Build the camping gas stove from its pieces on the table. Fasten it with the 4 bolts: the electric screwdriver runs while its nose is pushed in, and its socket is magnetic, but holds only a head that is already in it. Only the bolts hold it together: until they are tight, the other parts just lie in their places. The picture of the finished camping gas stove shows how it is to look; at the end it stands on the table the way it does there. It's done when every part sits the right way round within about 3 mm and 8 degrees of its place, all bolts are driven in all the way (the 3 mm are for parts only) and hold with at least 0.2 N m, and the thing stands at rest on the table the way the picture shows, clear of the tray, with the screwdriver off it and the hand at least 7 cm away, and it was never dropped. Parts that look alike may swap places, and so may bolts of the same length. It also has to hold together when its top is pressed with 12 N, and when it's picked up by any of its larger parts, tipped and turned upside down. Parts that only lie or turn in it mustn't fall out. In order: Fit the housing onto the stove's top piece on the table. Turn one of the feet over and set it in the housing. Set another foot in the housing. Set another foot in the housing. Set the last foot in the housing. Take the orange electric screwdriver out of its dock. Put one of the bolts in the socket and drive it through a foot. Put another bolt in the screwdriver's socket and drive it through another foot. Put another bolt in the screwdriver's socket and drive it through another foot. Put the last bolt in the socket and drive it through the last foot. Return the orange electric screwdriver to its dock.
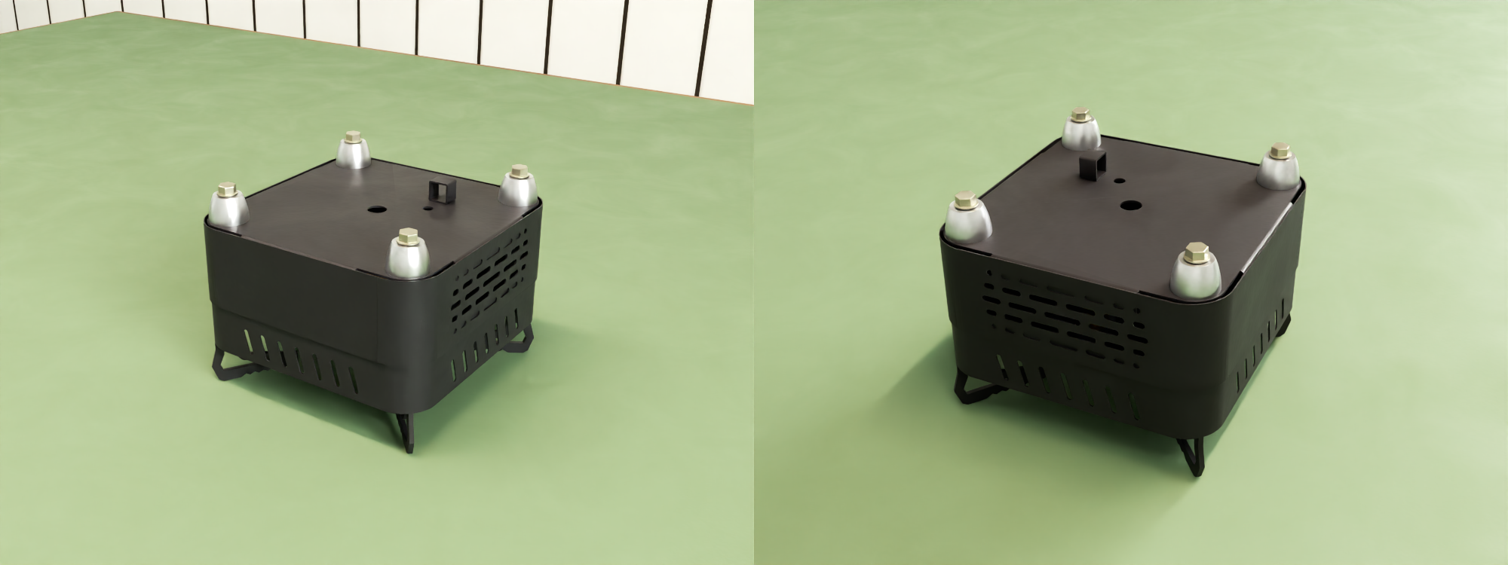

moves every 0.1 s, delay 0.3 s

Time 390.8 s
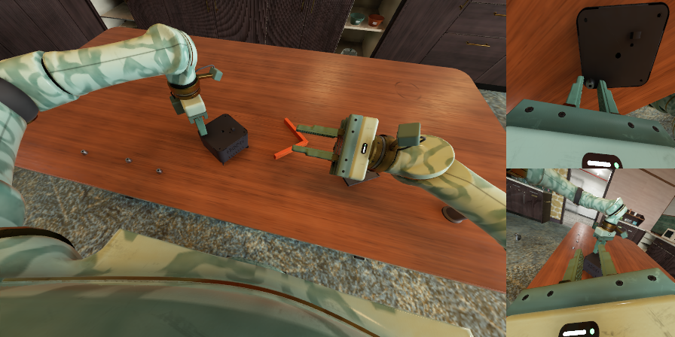C560 R517565302404501526522446581028e621572237 L457598339499600498543499410027e393545306 E514560

L460513470
L459518469
L459518469
L460517470499500501504
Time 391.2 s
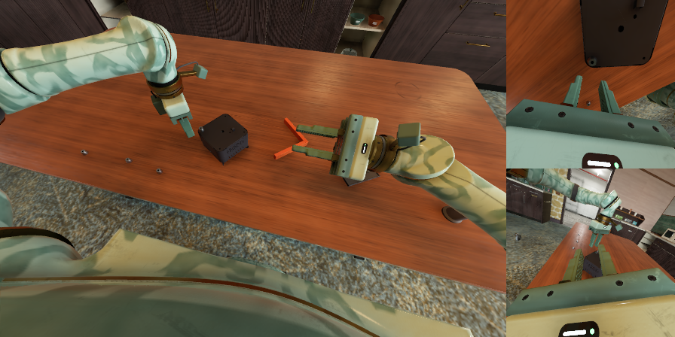C560 R517565302404501526521446581028e620572237 L447595332499600499543499410032e383543298 E514560

L463516473
L472512480
L482507486500500500500
L491503493
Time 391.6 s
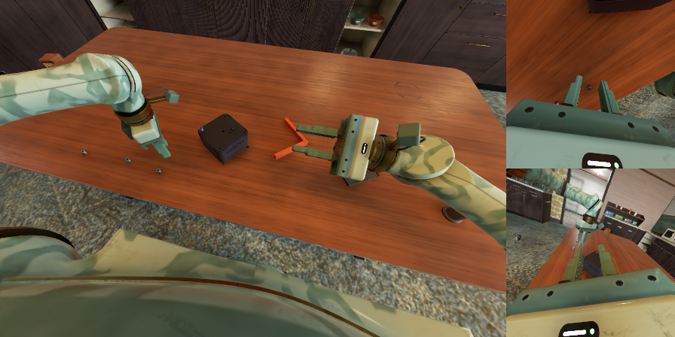C560 R517565302404501526521446581028e621572237 L430603319499600499543499410036e370542281 E514560

L497501497
L499500499500500500503
hold
L500499500500500500496
